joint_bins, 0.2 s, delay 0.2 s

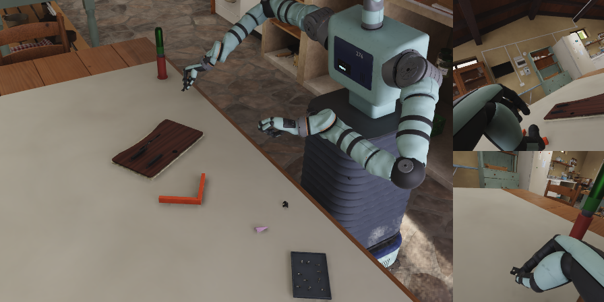R joints -2 88 -17 100 36 -37 136, 478 -552 57, 50 28 -82, 47 -88 -1, 0, tips 13 33 104, 14 42 105, 5 37 56. L joints 49 49 -62 131 2 -62 113, 463 12 155, 43 -56 -71, -78 16 -60, 10, tips 14 -23 90, 15 -55 91, 6 -36 62. Torso joints 206. Base. Camera 1173 1045 1003, -39 -70 -59, -87 48 0

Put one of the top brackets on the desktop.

127 129 129 129 128 128 129 0 128 128 128 128 128 128 128 128 128 128 128 128 128 128 128 128 32 128 128 128 128 128 128 128 128 128 128 128 128 128
